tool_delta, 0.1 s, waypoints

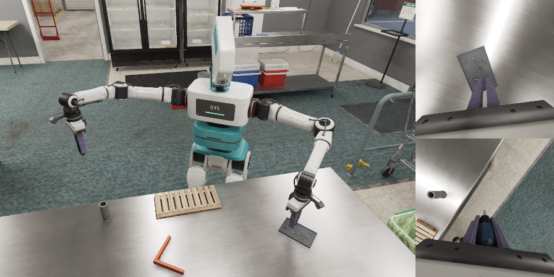R -588 793 1086, 0 100 0, -66 0 76, 30. L 408 981 814, 0 100 0, -74 0 -67, 10. Base. Camera 1035, 2 55 83, 100 -3 0

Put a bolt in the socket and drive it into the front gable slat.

R501500498500500502470 L503498518500501493500 B500500500
